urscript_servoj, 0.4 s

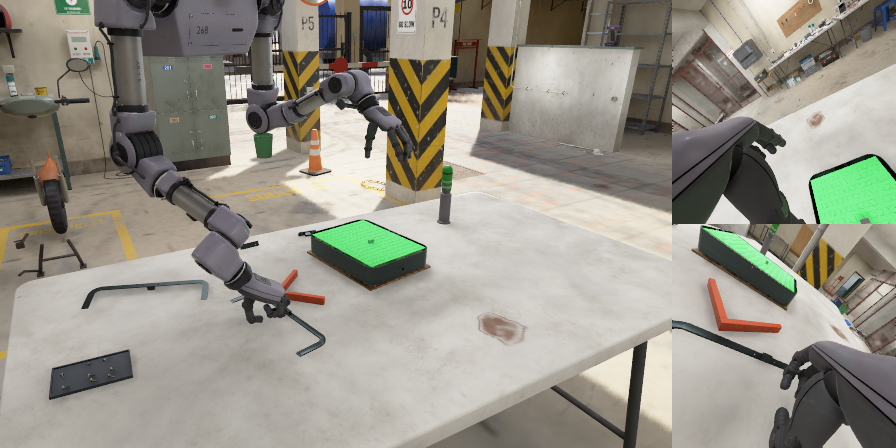R joints -9 3 78 42 -51 -73, 333 -202 24, 1 1 -100, 62 78 1, 11, tips 15 28 108, 22 65 110, 5 44 74, -11 40 66, -27 38 60. L joints -14 7 130 11 -74 -5, 400 268 320, 8 -2 -100, -98 17 -9, 96, tips 15 13 122, 26 -106 124, 5 -106 125, -16 -106 122, -40 -102 103. Torso joints 676. Base. Camera 954 -958 641, -47 80 -37, 87 50 -1
servoj([-0.1561, 0.0509, 1.3552, 0.7277, -0.8838, -1.2674]) # right
rq_move(225) # right
set_thumb([0.015, 0.028, 0.108]) # right
set_index([0.022, 0.065, 0.110]) # right
set_middle([0.005, 0.044, 0.074]) # right
set_ring([-0.011, 0.040, 0.066]) # right
set_little([-0.027, 0.038, 0.060]) # right
servoj([-0.2435, 0.1230, 2.2764, 0.1967, -1.2993, -0.0786]) # left
rq_move(0) # left
set_thumb([0.015, 0.013, 0.122]) # left
set_index([0.026, -0.106, 0.124]) # left
set_middle([0.005, -0.106, 0.125]) # left
set_ring([-0.016, -0.106, 0.122]) # left
set_little([-0.040, -0.102, 0.103]) # left
set_torso([0.676])
set_base([0.000, 0.000, 0.0000])

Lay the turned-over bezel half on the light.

servoj([-0.1567, 0.0554, 1.3591, 0.7292, -0.8864, -1.2651]) # right
rq_move(224) # right
set_index([0.022, 0.065, 0.109]) # right
set_middle([0.005, 0.044, 0.075]) # right
set_ring([-0.011, 0.040, 0.067]) # right
servoj([-0.2422, 0.1136, 2.2757, 0.1926, -1.3007, -0.0841]) # left
set_little([-0.039, -0.102, 0.104]) # left
set_base([0.003, 0.058, 0.0000])
